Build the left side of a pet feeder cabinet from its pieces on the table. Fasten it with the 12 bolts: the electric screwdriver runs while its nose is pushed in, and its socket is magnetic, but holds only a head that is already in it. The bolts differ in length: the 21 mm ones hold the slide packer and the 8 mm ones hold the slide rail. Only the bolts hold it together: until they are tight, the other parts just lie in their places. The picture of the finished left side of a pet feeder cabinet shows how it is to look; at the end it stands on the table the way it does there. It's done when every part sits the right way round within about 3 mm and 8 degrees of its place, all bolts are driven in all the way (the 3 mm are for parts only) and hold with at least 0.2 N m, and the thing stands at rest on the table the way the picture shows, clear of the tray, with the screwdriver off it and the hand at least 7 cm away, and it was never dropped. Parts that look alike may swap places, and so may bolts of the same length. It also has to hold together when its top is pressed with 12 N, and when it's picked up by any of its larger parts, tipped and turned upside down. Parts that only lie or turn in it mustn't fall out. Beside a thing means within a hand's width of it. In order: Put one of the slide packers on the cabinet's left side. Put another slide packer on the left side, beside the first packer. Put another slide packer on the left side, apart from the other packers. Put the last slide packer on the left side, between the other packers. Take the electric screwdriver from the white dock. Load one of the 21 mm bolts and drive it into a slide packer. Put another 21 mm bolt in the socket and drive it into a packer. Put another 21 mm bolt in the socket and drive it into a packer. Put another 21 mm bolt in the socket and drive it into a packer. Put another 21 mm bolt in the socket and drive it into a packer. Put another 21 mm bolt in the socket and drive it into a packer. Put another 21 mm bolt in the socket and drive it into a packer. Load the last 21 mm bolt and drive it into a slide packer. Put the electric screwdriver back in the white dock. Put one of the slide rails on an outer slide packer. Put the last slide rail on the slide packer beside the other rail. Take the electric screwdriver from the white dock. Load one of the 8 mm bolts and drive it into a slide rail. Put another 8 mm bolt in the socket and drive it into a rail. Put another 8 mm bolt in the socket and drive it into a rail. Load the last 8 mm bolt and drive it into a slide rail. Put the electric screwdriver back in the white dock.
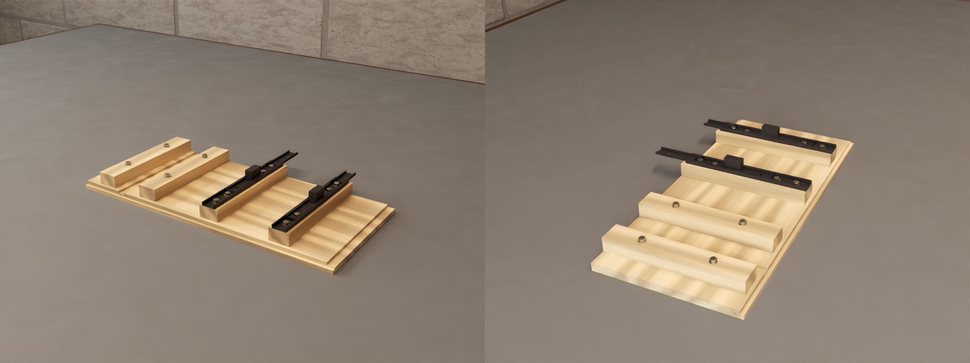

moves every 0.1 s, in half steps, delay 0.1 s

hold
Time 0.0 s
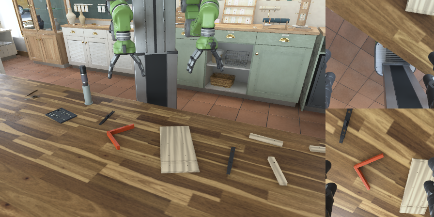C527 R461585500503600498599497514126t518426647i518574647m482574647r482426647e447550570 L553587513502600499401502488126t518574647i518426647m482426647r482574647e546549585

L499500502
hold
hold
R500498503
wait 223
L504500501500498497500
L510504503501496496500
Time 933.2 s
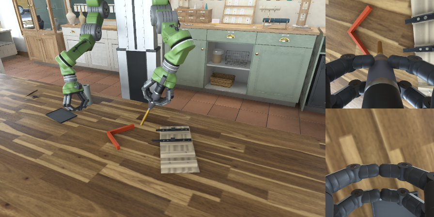C527 R399635507513595470436485425000t518493629i518506628m482507629r482493629e401555598 L488600459457589514587545481014t519516630i518486630m482491629r482511630e507534527

R550484481471420510500e503514502 L397464518520494491500
R549488483467422512500 L398466516519494492500e451486479
R548486482464424513500e502508501 L404464516518494494500
R546492488463424514500 L415474517518494494500e458490479
R541486487461426517500e502506501 L432472512512496494500
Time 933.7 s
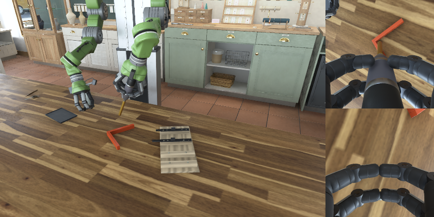C527 R413631501529586457507454412000t518493629i518506628m482507629r482493629e402559600 L460591463463589527592540494014t519516629i518486630m482491629r482511629e492528523

R542496492460428519500 L449486513511498496500e471494485
R540490488457428519500e500508503 L461480507507498498500r500493496
R539498493455430521500 L478492508e487504490
R536490483451432523500e500508497 L490490503501500498500
R535500484450434524500 L498498503
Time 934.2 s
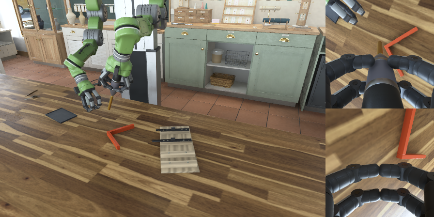C527 R423630498544575450562435457000t518493629i518506628m482507629r482493629e402564602 L452590466466588533593537498014t519516629i518486630m482491629r482511629e487528521

R533494475449436526500
R533502475448438527500
R532496469445440528500e499514479 L500498503
R532498469442444528500
R532496466441446530500
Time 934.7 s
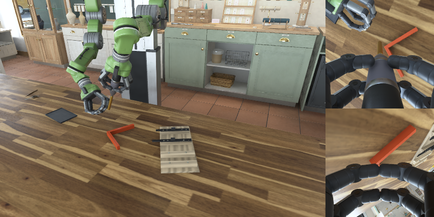C527 R431629490555563445581446520000t518493629i518506628m482507629r482493629e402567599 L452589465466588533593537497014t519516629i518486630m482491629r482511629e487527521

R530496465444450529500e499510469
R527494465448456527500 Lm500503498
R524494473456466524500
R520494478461474520500e502504478
R515494484470480515500
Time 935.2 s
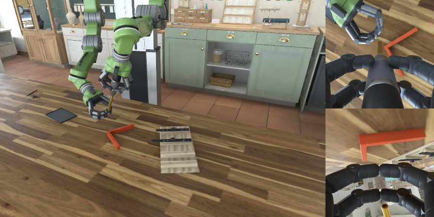C527 R438628481564551443573485567000t518493629i518506628m482507629r482493629e402570592 L452589465466588533593537497014t519516629i518486630m482491629r482511629e487527521

R510496490481486511500
R507496495489492507500
hold
hold
hold
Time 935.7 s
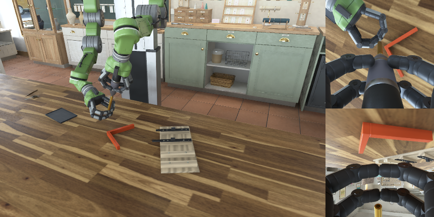C527 R441627478566548442567499574000t518493629i518506628m482507629r482493629e403570589 L452589465466588533593537497014t519516629i518486630m482491629r482511629e487527521

hold
hold
hold
Lt500493496
hold
hold
Lm500504498
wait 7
L499496504t499494496i500511493m500503498
L491492508495498493500r500494497
L482488514491494483500t500495497i500510494m500502499e480516522
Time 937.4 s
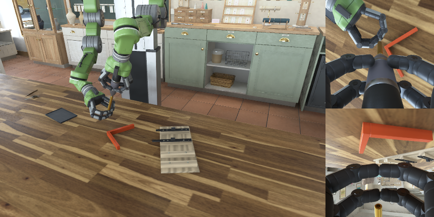C527 R440627478566548442567499574000t518493629i518506628m482507629r482493629e403570589 L452589465466588533593537497014t519516629i518486630m482491629r482511629e487527521

L467482522485492470500r500496498
L456478529480490464500i500509494
L458480528480490467500m500501499
L469488524485492473500
L483492515
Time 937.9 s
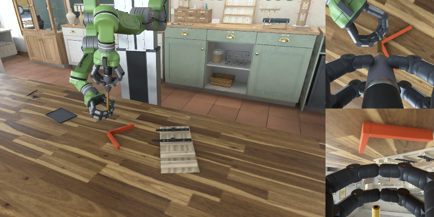C527 R440627478566548442567499574000t518493629i518506628m482507629r482493629e403571590 L445587469486597518599514501014t519516629i518486630m482491629r482511630e480530531

hold
L502498501500500500500
hold
hold
hold
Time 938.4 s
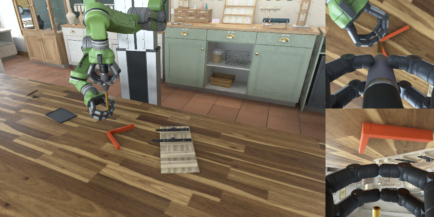C527 R441627478566549442567499574000t518493629i518506628m482507629r482493629e403571590 L443586470492599515600508503014t519515629i518486630m482491629r482511630e477530533

Li500509495
hold
hold
hold
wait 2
Lt499496497
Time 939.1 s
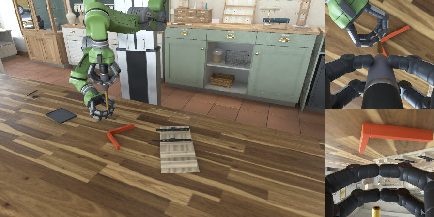C527 R440627478566548442567499574000t518493629i518506628m482507629r482493629e403571590 L443586471492599515600508503014t519515629i518486630m482491629r482511630e477530533

hold
hold
Lr500497498
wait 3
R500496500
R500492497
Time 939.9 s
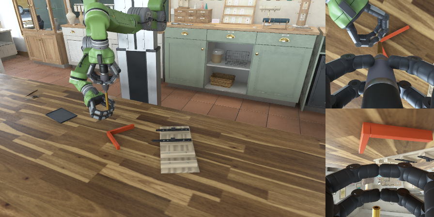C527 R440627478566548442567498574000t518493629i518506628m482507629r482493629e403571590 L443586471492599515600508503014t518516630i518486630m482490629r482510629e477530533

R501490493
R501488493
R501488496
R500488497
R500488500
